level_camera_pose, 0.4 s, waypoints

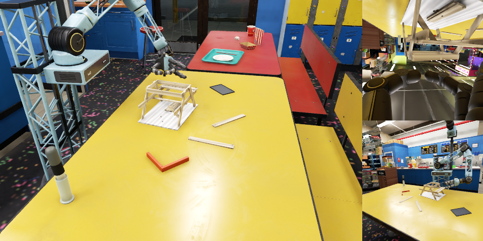R -107 559 1546, 0 16 -99, 100 0 0, 6, tips 0 -16 159, 30 122 160, 0 14 161, -30 124 157. Base. Camera 729, 0 49 87, 100 1 0
R473640637500516401600500500006t500500500i500500500m500500500r500500500 B500500500

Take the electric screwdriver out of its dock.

R473640637500516401600500500151t500428518i500472518m500575517r500500501
